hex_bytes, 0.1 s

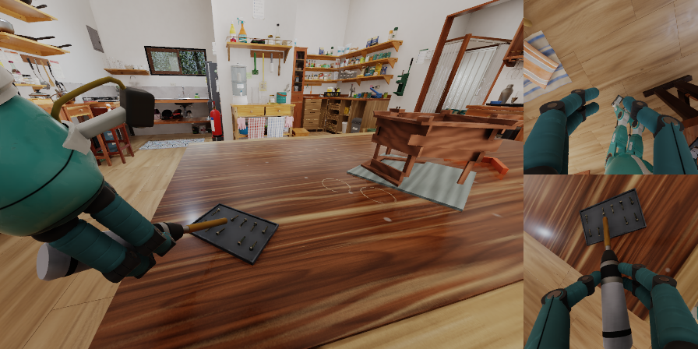R -129 141 145, 11 90 41, 75 19 -63, 21, tips 0 -20 145, 12 18 146, -12 19 146. L -597 -58 -229, 0 100 0, 21 0 98, 33, tips 0 26 146, 12 -24 147, -12 -24 146. Base. Head -44 25. Camera 233, 0 42 91, 100 0 0

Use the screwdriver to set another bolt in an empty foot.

82A7EF831800800800F3E800800800800800800800800800800800800800800800BCD800800800800800800800800800800800800800800
